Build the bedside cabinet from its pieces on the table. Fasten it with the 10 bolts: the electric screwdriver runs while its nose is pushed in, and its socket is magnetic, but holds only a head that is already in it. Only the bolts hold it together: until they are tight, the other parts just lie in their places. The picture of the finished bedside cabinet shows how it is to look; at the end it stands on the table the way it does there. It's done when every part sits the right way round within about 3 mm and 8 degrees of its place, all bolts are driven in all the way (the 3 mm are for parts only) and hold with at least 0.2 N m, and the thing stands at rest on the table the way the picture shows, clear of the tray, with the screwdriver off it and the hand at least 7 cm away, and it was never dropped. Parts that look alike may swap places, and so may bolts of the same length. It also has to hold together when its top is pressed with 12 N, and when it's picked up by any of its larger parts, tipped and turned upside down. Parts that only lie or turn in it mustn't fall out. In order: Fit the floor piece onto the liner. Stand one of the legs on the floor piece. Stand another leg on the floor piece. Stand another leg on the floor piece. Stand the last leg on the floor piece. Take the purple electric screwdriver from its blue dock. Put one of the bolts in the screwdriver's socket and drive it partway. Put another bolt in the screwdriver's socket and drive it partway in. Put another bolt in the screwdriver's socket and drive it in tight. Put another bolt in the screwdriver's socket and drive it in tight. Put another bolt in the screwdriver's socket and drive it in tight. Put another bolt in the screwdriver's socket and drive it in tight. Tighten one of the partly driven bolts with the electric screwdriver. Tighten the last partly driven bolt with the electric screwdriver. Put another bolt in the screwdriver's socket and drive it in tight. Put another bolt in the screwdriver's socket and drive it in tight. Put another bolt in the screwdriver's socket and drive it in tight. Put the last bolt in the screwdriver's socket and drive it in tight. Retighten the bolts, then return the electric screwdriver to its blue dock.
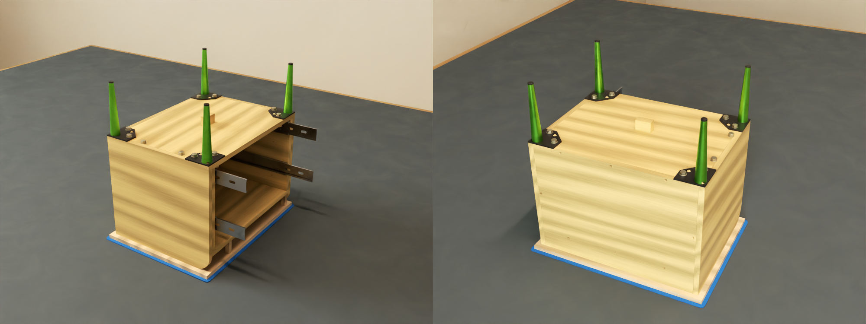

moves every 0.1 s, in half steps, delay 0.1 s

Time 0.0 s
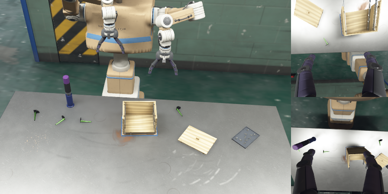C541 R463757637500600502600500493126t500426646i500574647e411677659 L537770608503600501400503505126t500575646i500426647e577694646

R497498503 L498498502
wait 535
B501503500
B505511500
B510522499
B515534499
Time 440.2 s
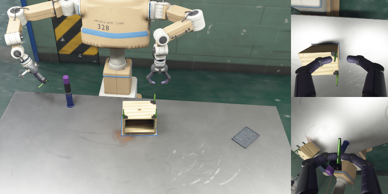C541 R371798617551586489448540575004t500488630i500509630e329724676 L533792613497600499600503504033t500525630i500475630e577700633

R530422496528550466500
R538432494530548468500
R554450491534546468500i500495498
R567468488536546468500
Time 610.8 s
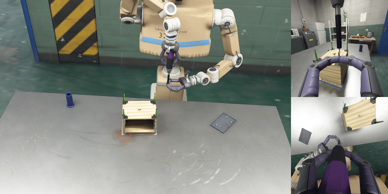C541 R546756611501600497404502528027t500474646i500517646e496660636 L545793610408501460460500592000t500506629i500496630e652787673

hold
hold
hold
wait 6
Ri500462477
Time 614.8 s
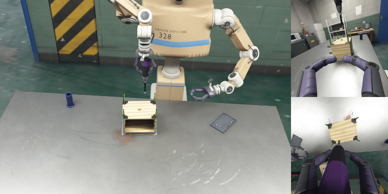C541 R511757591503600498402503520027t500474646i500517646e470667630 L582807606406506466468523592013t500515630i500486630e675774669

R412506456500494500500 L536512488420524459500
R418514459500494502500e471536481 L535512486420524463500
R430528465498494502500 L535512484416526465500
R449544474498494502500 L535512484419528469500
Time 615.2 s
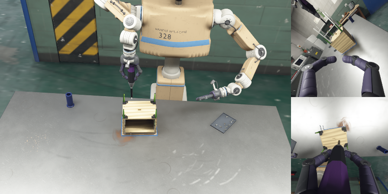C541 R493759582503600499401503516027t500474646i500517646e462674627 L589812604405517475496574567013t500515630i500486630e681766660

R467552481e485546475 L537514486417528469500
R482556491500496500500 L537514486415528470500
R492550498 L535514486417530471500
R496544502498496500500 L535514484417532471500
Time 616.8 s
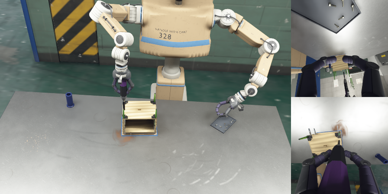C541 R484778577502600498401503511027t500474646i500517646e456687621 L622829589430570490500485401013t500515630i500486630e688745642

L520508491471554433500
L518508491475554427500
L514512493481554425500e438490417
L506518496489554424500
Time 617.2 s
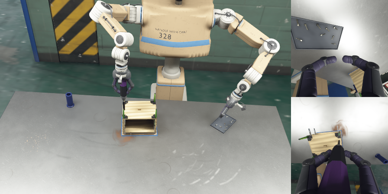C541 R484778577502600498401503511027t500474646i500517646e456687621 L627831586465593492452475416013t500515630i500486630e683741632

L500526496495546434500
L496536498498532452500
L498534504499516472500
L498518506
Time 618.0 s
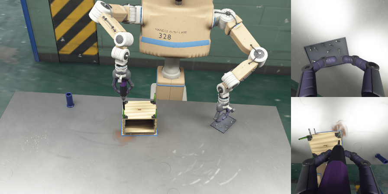C541 R484777577502600498401503511027t500474646i500517646e456687622 L629839584510599491421502439013t500515630i500486630e664744616

hold
hold
hold
hold
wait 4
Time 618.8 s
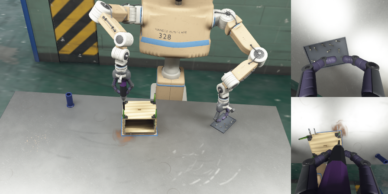C541 R484778577502600498401503511027t500474646i500517646e456687622 L629839584510599491421502439013t500515630i500486630e664744615

hold
hold
hold
hold
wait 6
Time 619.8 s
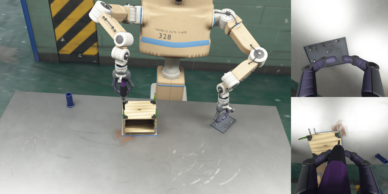C541 R484778577502600498401503511027t500474646i500517646e456687622 L629839584510599491421502439013t500515630i500486630e664744615

hold
hold
hold
hold
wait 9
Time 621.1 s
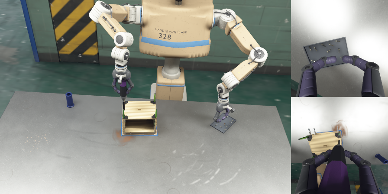C541 R484778577502600498401503511027t500474646i500517646e456687622 L629839584510599491421502439013t500515630i500486630e664744615

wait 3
R500496504
R500502504
R500508506
R500510506
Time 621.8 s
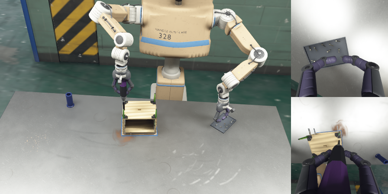C541 R484778577502600498401503511027t500474646i500517646e456687621 L629839584510599491421502439013t500515630i500486630e664744615

R500508506
R500504506t500528488
R500500504
R500500504
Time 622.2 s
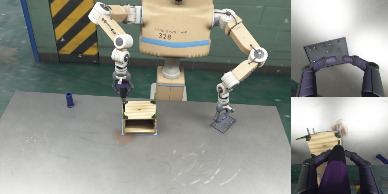C541 R484781578502600498401503511027t500474646i500517646e455688621 L629839584510599491421502439013t500515630i500486630e664744615

R500500502
R500498504
R502494504
R502496504
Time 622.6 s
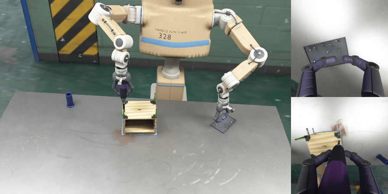C541 R484782578502600498401503511027t500474646i500517646e455689621 L629839584510599491421502439013t500515630i500486630e664744615

hold
R500496504
R498494504
R498496504
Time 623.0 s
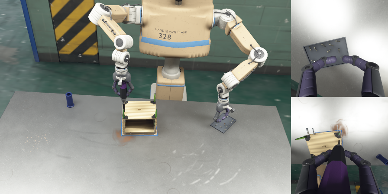C541 R484782578502600498401503511027t500474646i500517646e455689621 L629839584510599491421502439013t500515630i500486630e664744615

R498498502
hold
R500494500
R502496500
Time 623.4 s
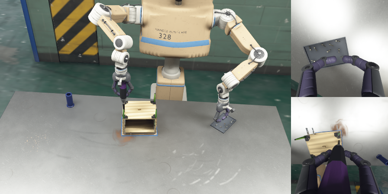C541 R484782578503600498401503511027t500474646i500517646e455689621 L629839584510599491421502439013t500515630i500486630e664744615

hold
R502496504
R502494504
R502496504
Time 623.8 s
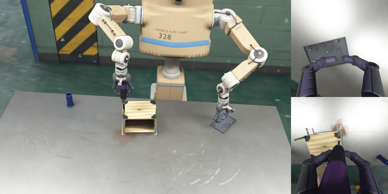C541 R484782577502600498401503511027t500474646i500517646e455689620 L629839584510599491421502439013t500515630i500486630e664744615

R502498506
R500496506
hold
R498496504
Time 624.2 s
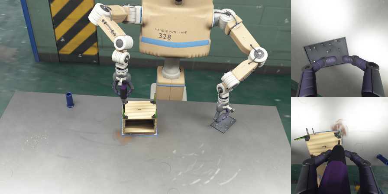C541 R484783578502600498401503511027t500474646i500517646e455689621 L629839584510599491421502439013t500515630i500486630e664744615

R498498504
R498496502
hold
R500496502
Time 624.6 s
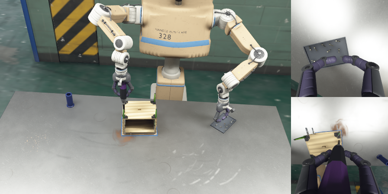C541 R484783578503600498401503511027t500474646i500517646e455690621 L629839584510599491421502439013t500515630i500486630e664744615

R502498502
hold
hold
hold
hold
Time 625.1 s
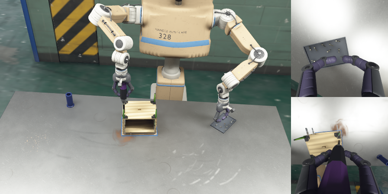C541 R484783578502600498401503511027t500474646i500517646e455690620 L629839584510599491421502439013t500515630i500486630e664744615

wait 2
Re479564485
hold
Ri500463478 L500498502
Ri500462477
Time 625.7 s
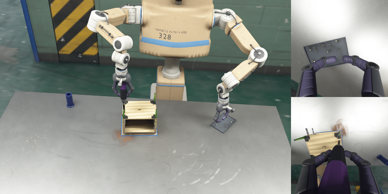C541 R484783577502600498401503511026t500474646i500517646e452698619 L629839584510599491421502439013t500515630i500486630e664744616

R502496506
R500498504
hold
R500498504
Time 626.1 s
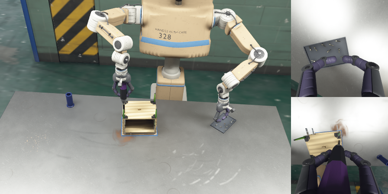C541 R484783577502600498401503511026t500474646i500517646e452698619 L629839584510599491421502439013t500515630i500486630e664744616

hold
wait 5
Re504514494
hold
R500496502
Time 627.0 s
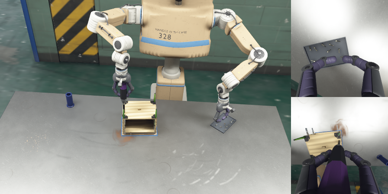C541 R484783578502600498401503511026t500474646i500517646e451699619 L629839584510599491421502439013t500515630i500486630e664744616

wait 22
R500498504
R500502504
R500506504e506498496
R498508504i500462478
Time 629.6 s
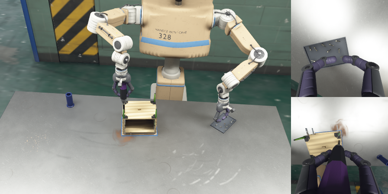C541 R484783577502600498401503511026t500474646i500517646e451699619 L629839584510599491421502439013t500515630i500486630e664744615

R498506504i500463478
R498506504
hold
hold
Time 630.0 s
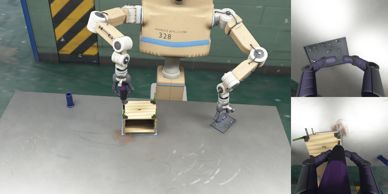C541 R484784577503600497401503511026t500474646i500517646e451699619 L629839584510599491421502439013t500515630i500486630e664744616

hold
hold
hold
hold
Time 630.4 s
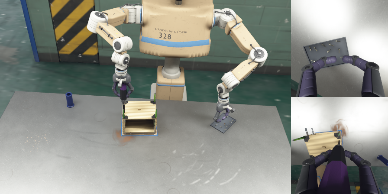C541 R484784577503600498401503511026t500474646i500517646e451699619 L629839584510599491421502439013t500515630i500486630e664744616

hold
hold
hold
hold
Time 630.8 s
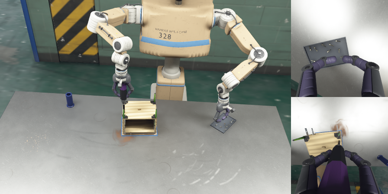C541 R484784577503600498401503511026t500474646i500517646e451699619 L629839584510599491421502439013t500515630i500486630e664744616

hold
hold
hold
hold
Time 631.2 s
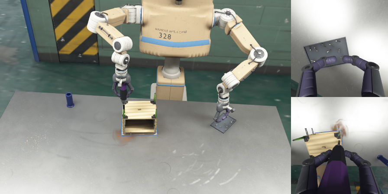C541 R484784577503600498401503511026t500474646i500517646e451699619 L629839584510599491421502439013t500515630i500486630e664744616

hold
hold
hold
hold
